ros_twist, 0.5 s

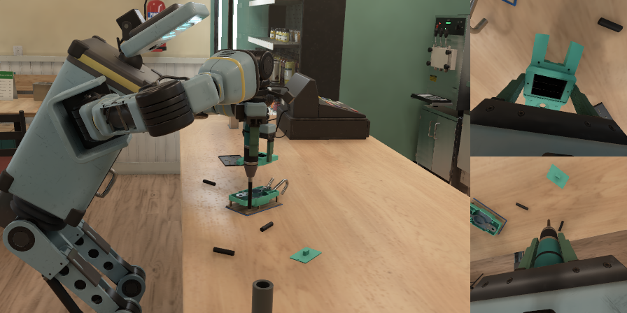R 457 -307 260, 0 0 -100, 1 -100 0, 37. L 548 235 98, 0 0 -100, -72 69 0, 85. Base. Camera 293 -1575 578, 9 96 -26, 100 -9 2

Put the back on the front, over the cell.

right_twist: {linear: {x: 0.000, y: 0.000, z: 0.000}, angular: {x: 0.00, y: 0.00, z: 0.00}}
right_gripper: {position: 0.000}
left_twist: {linear: {x: -0.017, y: -0.110, z: 0.027}, angular: {x: 0.00, y: 0.01, z: -1.59}}
left_gripper: {position: 0.078}
cmd_vel: {linear: {x: 0.000, y: 0.000}, angular: {z: 0.000}}
